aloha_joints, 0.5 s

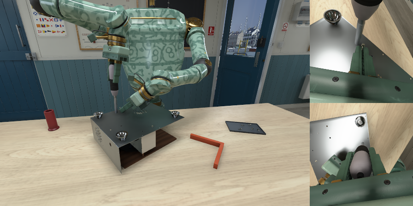R joints 112 42 -111 122 -123 103 -81, 400 -204 257, 6 -19 -98, -80 -60 7, 31. L joints 54 -1 -68 67 110 -73 133, 394 -177 122, -31 -73 -61, -92 40 -1, 2. Torso joints 352. Base. Camera 981 -120 364, -93 13 -35, 14 99 -1
[0.942, -0.009, -1.187, 1.171, 1.923, -1.280, 2.326, 0.01, 1.958, 0.727, -1.938, 2.130, -2.149, 1.801, -1.408, 0.28, 0.352, 0.000, 0.000, 0.000]

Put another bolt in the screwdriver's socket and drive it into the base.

[0.933, -0.025, -1.199, 1.128, 1.912, -1.285, 2.309, 0.00, 1.955, 0.678, -1.947, 2.056, -2.113, 1.821, -1.463, 0.19, 0.351, 0.000, 0.000, 0.000]
